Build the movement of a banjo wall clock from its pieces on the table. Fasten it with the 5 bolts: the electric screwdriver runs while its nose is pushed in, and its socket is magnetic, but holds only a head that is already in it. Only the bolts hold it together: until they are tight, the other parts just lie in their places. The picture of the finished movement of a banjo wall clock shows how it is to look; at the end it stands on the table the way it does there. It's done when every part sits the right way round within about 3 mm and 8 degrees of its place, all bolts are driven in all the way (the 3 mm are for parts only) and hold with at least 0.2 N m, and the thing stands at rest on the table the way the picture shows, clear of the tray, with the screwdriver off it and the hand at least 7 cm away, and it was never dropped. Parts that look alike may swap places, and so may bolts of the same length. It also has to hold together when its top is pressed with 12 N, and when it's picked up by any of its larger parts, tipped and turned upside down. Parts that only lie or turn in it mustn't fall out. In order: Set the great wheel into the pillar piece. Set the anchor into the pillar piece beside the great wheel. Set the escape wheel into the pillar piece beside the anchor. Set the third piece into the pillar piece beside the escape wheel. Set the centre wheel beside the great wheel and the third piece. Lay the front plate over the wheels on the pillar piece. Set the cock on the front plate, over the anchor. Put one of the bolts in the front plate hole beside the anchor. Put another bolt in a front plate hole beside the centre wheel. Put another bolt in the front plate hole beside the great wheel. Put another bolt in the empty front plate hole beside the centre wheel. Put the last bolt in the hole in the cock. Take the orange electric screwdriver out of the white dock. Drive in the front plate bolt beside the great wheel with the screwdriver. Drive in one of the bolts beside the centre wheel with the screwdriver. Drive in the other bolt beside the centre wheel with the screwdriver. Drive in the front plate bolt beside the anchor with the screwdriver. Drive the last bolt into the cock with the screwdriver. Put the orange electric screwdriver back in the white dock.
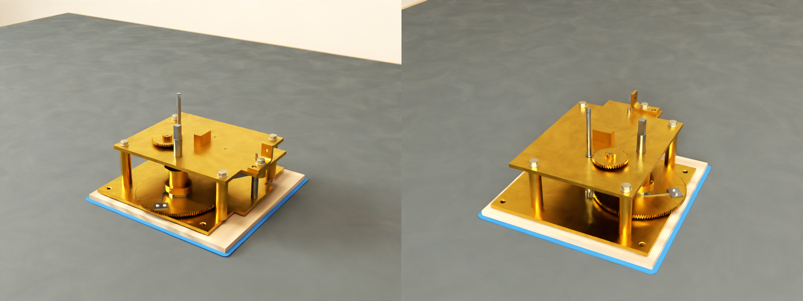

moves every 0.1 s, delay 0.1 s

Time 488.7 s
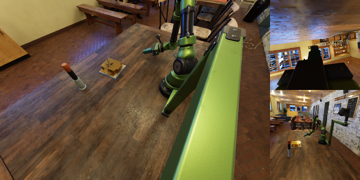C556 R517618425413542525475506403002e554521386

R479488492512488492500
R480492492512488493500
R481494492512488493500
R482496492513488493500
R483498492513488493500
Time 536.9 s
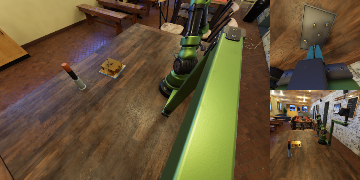C556 R608626413498600498588503547008e563516382

R454490518496511509500
R451497517495512511500
R449501516494512511500
R447502513493511510500e484507508
R446501509492511510500
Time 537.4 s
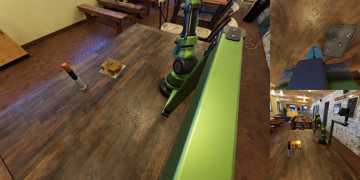C556 R583622422480598491594522527008e556516381

R445500507492511510500
R446500505490511509500
R446500501489511508500
R446501498488511508500
R447501495487510508500
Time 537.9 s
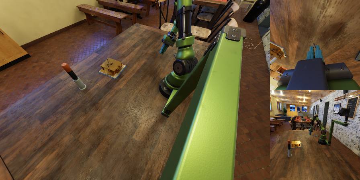C556 R553622424462590479592539502008e548520383

R449499494486510508500
R448498493485509507500e483510505
R448498491485508506500
R451497489485508505500
R453495487484508505500
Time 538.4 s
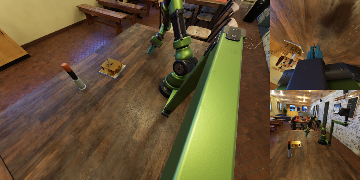C556 R525622420448577464585546475008e539524386

R454494485483507504500
R455493483483506504500
R457492482482505503500
R459491483482504502500
R461491483482504501500
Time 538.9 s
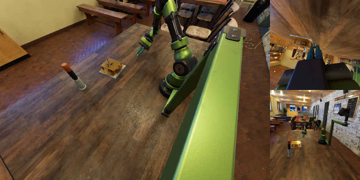C556 R501618411438560448578539451008e532528386

R463491483482504501500
R464491482482503501500e485510500
R465492481482502501500
R467492479482502500500
R469492479482501499500
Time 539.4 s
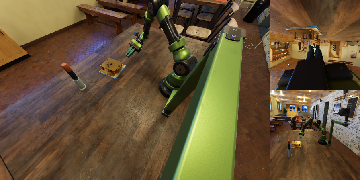C556 R481613401435539435575520437008e525533386

R473493480483500499500
R479495484486500499500
R486499488490500499500
R492501493493500499500
R496501497
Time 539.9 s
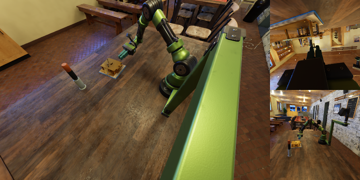C556 R470611392436523427575501434008e520538386

hold
hold
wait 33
R500501500
R500503500
R500504500
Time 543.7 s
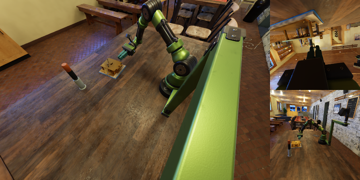C556 R469611392435522427575500434008e519539386

R499504500
R499503500501500499500
R500503499
R500503499
R499504500
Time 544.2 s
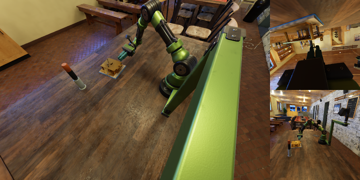C556 R469613392436523427575500434008e518539386

R499503500
hold
hold
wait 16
R500501500
R500502500
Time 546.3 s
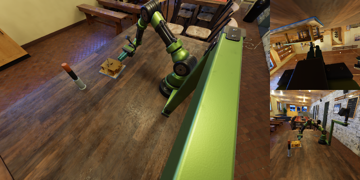C556 R469614392436523427575500434008e518540387

R500502501
R501502501
R501503501
R500503501
R500502501
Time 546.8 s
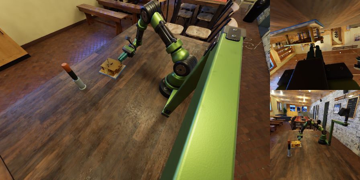C556 R469616392436523427575500434008e518541387

R500502500
R501503500
R501503500
R500500500
hold
